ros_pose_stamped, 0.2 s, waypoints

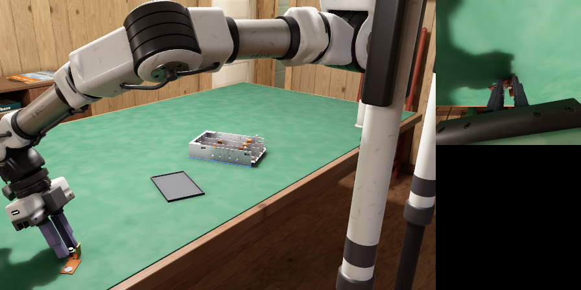R 562 427 780, -37 -17 -91, 41 -91 0, 17. Base. Camera -82 706 1224, 63 -69 -35, -74 -68 0
pose: {position: {x: 0.5621, y: 0.4266, z: 0.7804}, orientation: {x: 0.956, y: 0.205, z: -0.204, w: 0.045}}
gripper: {position: 0.0167}
base: {forward: 0.0000, left: 0.0000, turn_left: 0.000}

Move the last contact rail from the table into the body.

pose: {position: {x: 0.5616, y: 0.4262, z: 0.7845}, orientation: {x: 0.956, y: 0.210, z: -0.199, w: 0.043}}
gripper: {position: 0.0227}
